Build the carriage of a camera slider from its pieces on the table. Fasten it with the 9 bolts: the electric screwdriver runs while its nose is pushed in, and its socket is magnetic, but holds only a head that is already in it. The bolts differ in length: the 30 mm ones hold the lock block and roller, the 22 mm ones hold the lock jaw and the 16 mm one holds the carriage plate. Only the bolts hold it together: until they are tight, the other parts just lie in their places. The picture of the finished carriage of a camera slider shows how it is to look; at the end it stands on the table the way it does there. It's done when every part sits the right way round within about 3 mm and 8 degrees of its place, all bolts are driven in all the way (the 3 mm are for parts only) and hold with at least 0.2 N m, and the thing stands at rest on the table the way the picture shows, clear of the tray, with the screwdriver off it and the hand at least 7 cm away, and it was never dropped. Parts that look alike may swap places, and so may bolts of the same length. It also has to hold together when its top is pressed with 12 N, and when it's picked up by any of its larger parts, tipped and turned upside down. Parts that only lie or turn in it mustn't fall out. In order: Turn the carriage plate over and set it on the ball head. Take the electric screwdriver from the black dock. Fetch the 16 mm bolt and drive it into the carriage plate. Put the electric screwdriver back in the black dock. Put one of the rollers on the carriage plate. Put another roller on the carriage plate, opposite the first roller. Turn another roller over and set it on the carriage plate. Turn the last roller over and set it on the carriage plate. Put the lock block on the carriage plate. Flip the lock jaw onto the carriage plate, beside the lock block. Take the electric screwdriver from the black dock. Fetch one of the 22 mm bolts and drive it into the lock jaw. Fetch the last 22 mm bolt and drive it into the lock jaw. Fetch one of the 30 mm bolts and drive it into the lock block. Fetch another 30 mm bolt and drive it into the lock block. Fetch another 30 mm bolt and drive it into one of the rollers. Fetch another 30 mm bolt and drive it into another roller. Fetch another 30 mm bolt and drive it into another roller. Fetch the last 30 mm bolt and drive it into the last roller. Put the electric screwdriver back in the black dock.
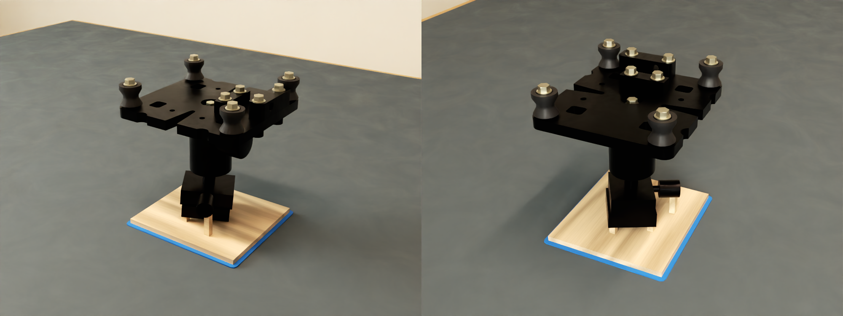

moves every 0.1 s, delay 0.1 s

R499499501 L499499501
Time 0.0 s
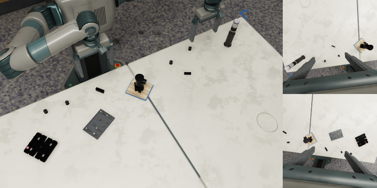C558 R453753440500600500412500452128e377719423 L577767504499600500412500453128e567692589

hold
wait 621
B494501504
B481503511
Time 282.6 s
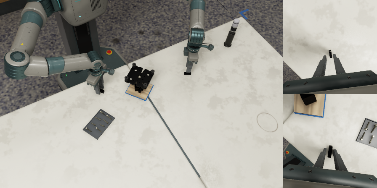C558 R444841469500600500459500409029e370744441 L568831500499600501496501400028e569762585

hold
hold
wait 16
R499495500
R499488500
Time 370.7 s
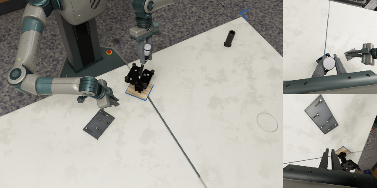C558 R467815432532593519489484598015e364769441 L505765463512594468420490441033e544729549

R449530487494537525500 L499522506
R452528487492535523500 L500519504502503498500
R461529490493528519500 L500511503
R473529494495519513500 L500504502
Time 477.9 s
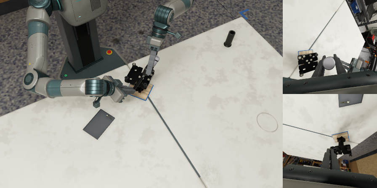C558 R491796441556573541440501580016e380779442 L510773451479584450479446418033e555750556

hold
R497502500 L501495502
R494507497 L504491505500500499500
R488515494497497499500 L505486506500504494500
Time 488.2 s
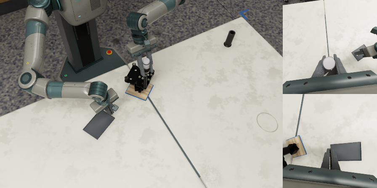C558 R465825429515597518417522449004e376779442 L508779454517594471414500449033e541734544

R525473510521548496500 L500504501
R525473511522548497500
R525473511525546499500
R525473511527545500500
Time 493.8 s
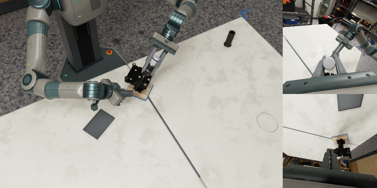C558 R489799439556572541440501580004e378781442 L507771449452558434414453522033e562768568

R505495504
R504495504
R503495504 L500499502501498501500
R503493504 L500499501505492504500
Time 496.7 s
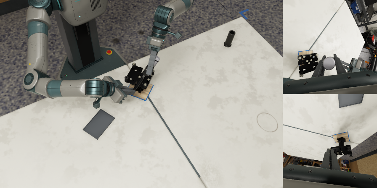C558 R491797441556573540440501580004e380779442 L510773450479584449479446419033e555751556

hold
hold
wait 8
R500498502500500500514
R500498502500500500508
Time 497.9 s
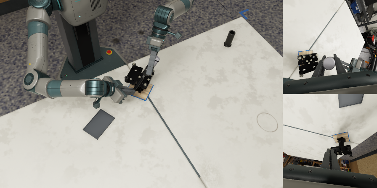C558 R491797441556572540440501580015e380779442 L510773451479584450479446418033e555751556

hold
hold
R498501500 L500496502
R495506498 L503491504
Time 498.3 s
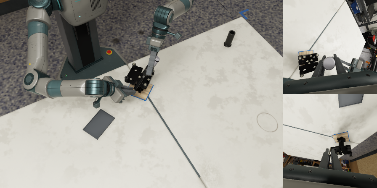C558 R491797441556573541440501580012e380779442 L510773451480584450479446418033e554751556

R488511496499498500500 L500487508500503496500
R474513494494494502500 L488485513502511487500
R460510494488489505500 L472486518504519477500
R446502496480484509500 L459486521506525470500
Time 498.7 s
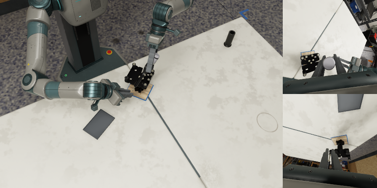C558 R484801438552576539436504577012e375780442 L507770454485587454464452420033e553745554

R438496499476479511500 L454485522508527468500
R434490500474476513500 L453485523510529468500
R433489500475474514500 L456487522511528470500
R434487501477473516500e476465498 L462494519511525474500e460464477
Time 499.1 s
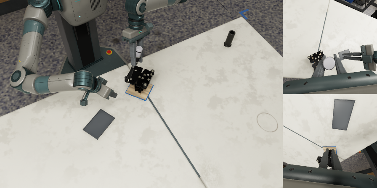C558 R459799437530592524415515551012e365772441 L489765462509594466423485438033e540730545

R434488502478473517500e472455499 L471501514509519480500e468468485
R436487502480473518500e470447502 L483508509506512488500
R441488501482475517500e471448504 L493510506
R453490500486480514500e477457505 L499508503
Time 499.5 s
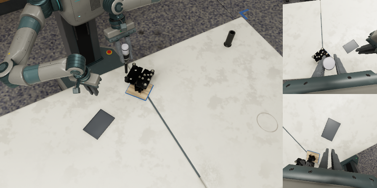C558 R440795437509599508403507523012e355755441 L483767464519594471414501449033e532721540

R468494500491486510500e484471505 L501505502500500501500
R482495499
hold
R498498501500499501500
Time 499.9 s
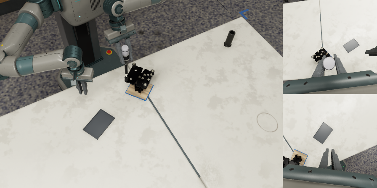C558 R432794436500600500401500510012e350748442 L484769464518594471414500449033e532723541

R500499502
hold
hold
hold
hold
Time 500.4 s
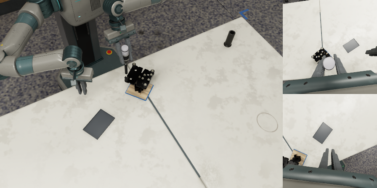C558 R432794436500600500400500510012e350748442 L484769464518594471414500449033e533723541

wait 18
L500500502
L500502502
L499504503
L499505502
L500505502
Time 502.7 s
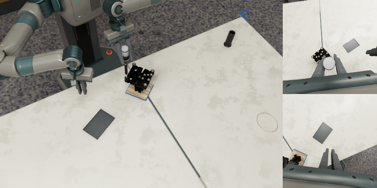C558 R432794436500600500400500510012e350748442 L483770464518594471414500449033e533724540

L500505502
L500505502
L500505502
L500505502
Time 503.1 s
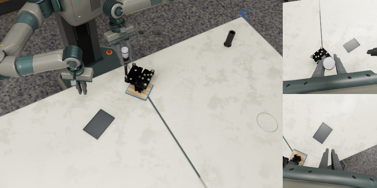C558 R432794436500600500400500510012e350748442 L483773464518594471414500449033e533726540

L500505502
L500506502
L500506502
L500506502
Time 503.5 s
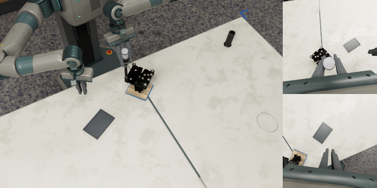C558 R432794436500600500400500510012e350748442 L483775464518594471414500449033e534727540

L500505502
L500504502
hold
hold
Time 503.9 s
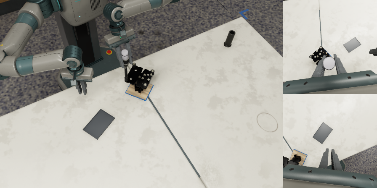C558 R432794436500600500400500510012e350748442 L483777464518594471414500449033e534728540

hold
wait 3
L500502502
L500503502
hold
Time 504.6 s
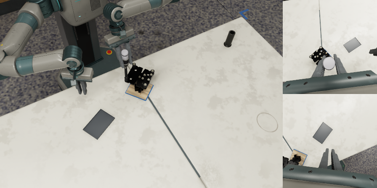C558 R432794436500600500400500510012e350748442 L483777465518594471414500449033e534728540

L500503501
L500503501
hold
L500503502
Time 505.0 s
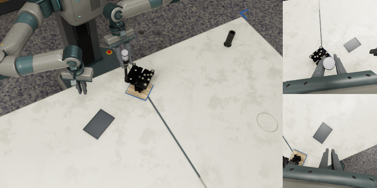C558 R432794436500600500400500510012e350748442 L483777464518594471414501449033e534728540

L500503502
hold
L500504501
hold
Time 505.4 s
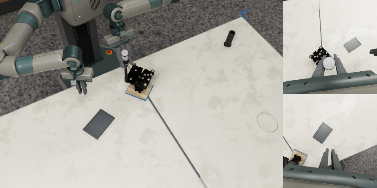C558 R432794436500600500400500510012e350748442 L483777465518594471414500449033e534728540

hold
hold
hold
L500503502
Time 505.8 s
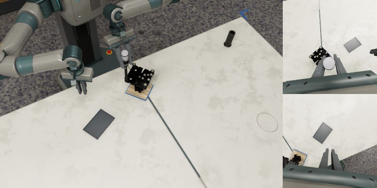C558 R432794436500600500400500510012e350748442 L483778464518594471414501449033e534728540

hold
hold
L500503501
L500503501
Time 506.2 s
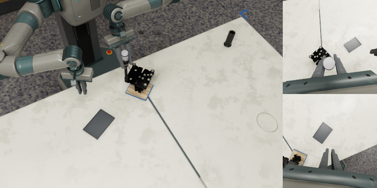C558 R432794436500600500400500510012e350748442 L483778465518594471414500449033e534729540

hold
L500503502
L500504502
hold
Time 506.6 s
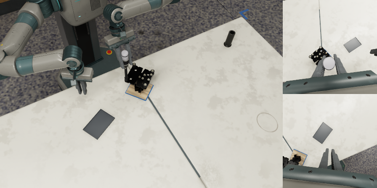C558 R432794436500600500400500510012e350748442 L483778464518594471414501449033e534729540

hold
hold
hold
hold
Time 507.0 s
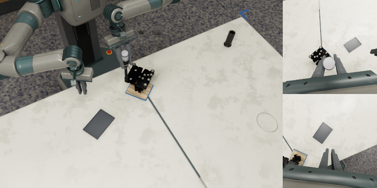C558 R432794436500600500400500510012e350748442 L483778465518594471414500449033e534729540

L500503501
hold
hold
L500503502
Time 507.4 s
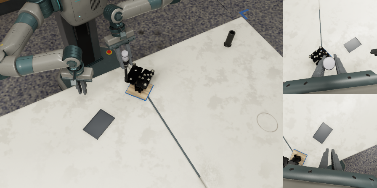C558 R432794436500600500400500510012e350748442 L483779464518594471414500449033e534729540

L500503502
hold
L500503501
L500503501
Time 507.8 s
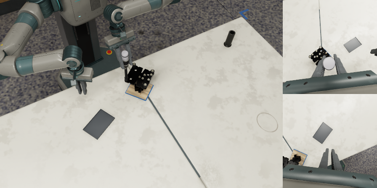C558 R432794436500600500400500510012e350748442 L483779464518594471414500449032e534729540

hold
hold
L500503502
hold
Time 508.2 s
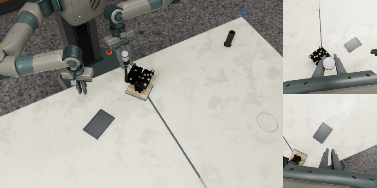C558 R432794436500600500400500510012e350748442 L483779464518594471414500449033e534729540

hold
hold
hold
hold
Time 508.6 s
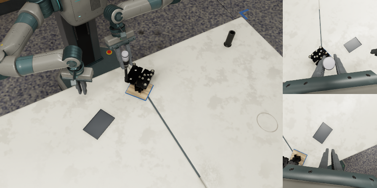C558 R432794436500600500400500510012e350748442 L483779464518594471414500449033e535729540

hold
L500504502
hold
hold
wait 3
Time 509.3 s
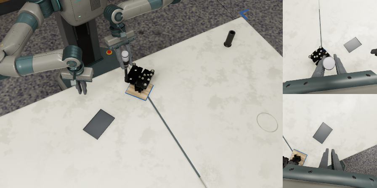C558 R432794436500600500400500510012e350748442 L483779465518594470414500449033e535729540

L500504501
hold
hold
hold
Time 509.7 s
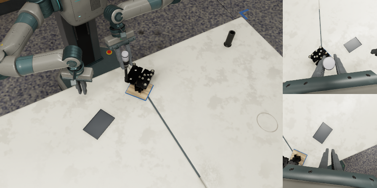C558 R432794436500600500400500510012e350748442 L483779464518594471414500449033e535729540

hold
hold
hold
hold
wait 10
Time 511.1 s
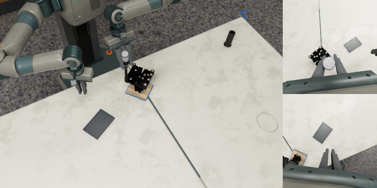C558 R432794436500600500400500510012e350748442 L483779464518594471414500449033e535730540

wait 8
L500500502
L500493502
L500485502
L501477501
L502468503
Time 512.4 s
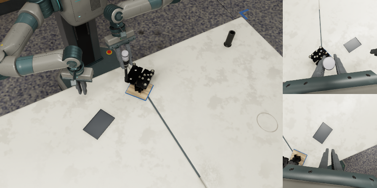C558 R432794436500600500400500510012e350748442 L483777464517594471414500449033e534728540

L505465505
L515472511499499500500
L531482520499497500500
L546493529500496500500
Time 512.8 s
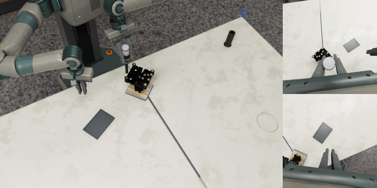C558 R431794436500600500400500510012e350748442 L488767467518594471415500448033e536723544

L554499533500495500500
L556502534501495500500
L555503534501495500500e536503543
L556503535501495500500e533497548
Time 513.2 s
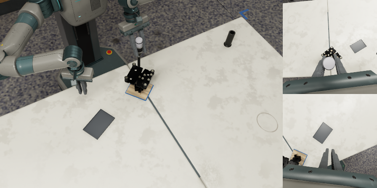C558 R432794436500600500400500510012e350748442 L504767477519594472417500444033e549725558

L556503535500495500500
L557503536500495500500
L556504534500495500500
L556505533500495500500
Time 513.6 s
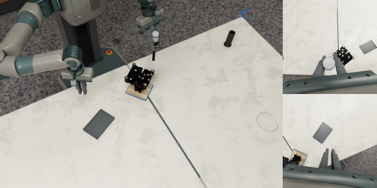C558 R432794436500600500400500510012e350748442 L526769490521594473421500439033e560726575

L555505532500495499500e522512544
L555504532500495499500
L555504532500495500500
L554504533500494500500
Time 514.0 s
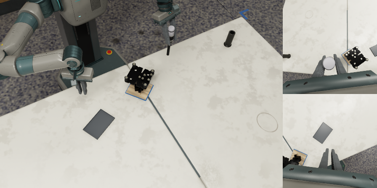C558 R432794436500600500400500510012e350748442 L545771501523594474425500434033e567730591

L554505533500494500500
L555504533501495499500
L556503533501495500500e508511540
L557503533500495500500
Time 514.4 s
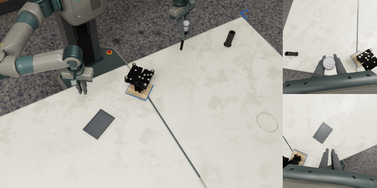C558 R432794436500600500400500510012e350748442 L561773510524594476429500430033e571735606

L556503534500495500500
L556503534500495499500
L555503533500495499500
L554503532500495499500
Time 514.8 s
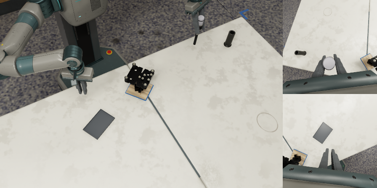C558 R432794437500600500400500510012e350748442 L581775522525594477433500426033e573739619

L554503531500495499500
L554503532500495499500e500506523
L554504532500495499500
L554504532500494500500
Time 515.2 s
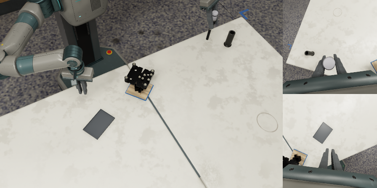C558 R432794437500600500400500510012e350748442 L600776533526594479437500422033e573742628

L554504532500494500500
L555504533500495499500
L555504534500495499500
L554503533500495499500
